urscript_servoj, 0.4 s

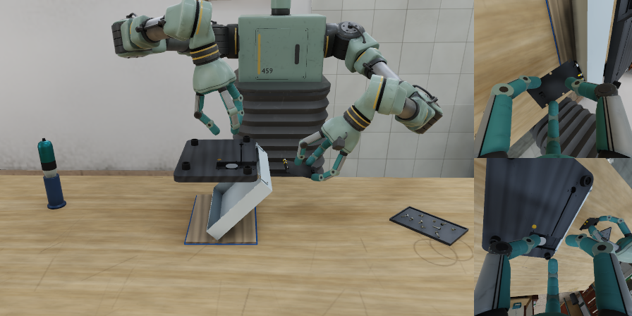R joints 97 35 -83 84 -109 108 111, 554 -144 251, -3 28 -96, 9 96 28, 47, tips 0 -31 147, 27 16 146, -27 16 147. L joints 58 27 -48 92 -125 109 -58, 502 48 131, -14 -61 -78, 28 -78 56, 46, tips 0 31 146, 27 -15 146, -27 -15 146. Torso joints 321. Base. Camera 1416 -90 515, -93 -4 -37, -4 100 -1
servoj([1.6883, 0.6055, -1.4551, 1.4659, -1.8977, 1.8842, 1.9411]) # right
rq_move(171) # right
set_thumb([0.000, -0.031, 0.147]) # right
set_index([0.027, 0.016, 0.146]) # right
set_middle([-0.027, 0.016, 0.147]) # right
servoj([1.0058, 0.4762, -0.8386, 1.5993, -2.1770, 1.9026, -1.0100]) # left
rq_move(173) # left
set_thumb([0.000, 0.031, 0.146]) # left
set_index([0.027, -0.015, 0.146]) # left
set_middle([-0.027, -0.015, 0.146]) # left
set_torso([0.321])
set_base([0.000, 0.000, 0.0000])

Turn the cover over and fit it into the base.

servoj([1.4843, 0.7725, -1.2115, 1.6241, -1.7336, 1.6659, 2.0734]) # right
rq_move(165) # right
set_thumb([0.000, -0.033, 0.147]) # right
set_index([0.029, 0.017, 0.146]) # right
set_middle([-0.030, 0.017, 0.147]) # right
servoj([0.8461, 0.4612, -0.5890, 1.7074, -2.0465, 1.8819, -0.7814]) # left
rq_move(180) # left
set_index([0.024, -0.014, 0.146]) # left
set_middle([-0.025, -0.014, 0.146]) # left
set_torso([0.319])
set_base([0.000, 0.000, -0.0001])
